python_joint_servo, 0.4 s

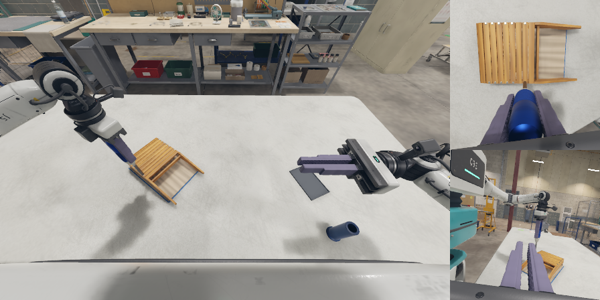R joints -9 64 -3 107 -28 73 -94, 339 -192 304, 0 100 0, 100 0 0, 10. L joints 65 62 -61 106 -100 99 13, 439 333 200, 0 0 -100, -46 -89 0, 37. Torso joints 409. Base. Head 0 52. Camera 145 0 611, 62 0 -79, 0 -100 0
right.servo_j([-0.161, 1.113, -0.046, 1.872, -0.481, 1.282, -1.632])
right.gripper.move(0.010)
left.servo_j([1.128, 1.086, -1.061, 1.848, -1.739, 1.734, 0.222])
left.gripper.move(0.037)
torso.move(0.409)
base.move(0.000, 0.000, 0.000)
head.move(0.002, 0.907)

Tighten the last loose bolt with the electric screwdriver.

left.servo_j([1.141, 1.091, -1.078, 1.851, -1.732, 1.724, -0.473])
left.gripper.move(0.000)
head.move(0.003, 0.909)
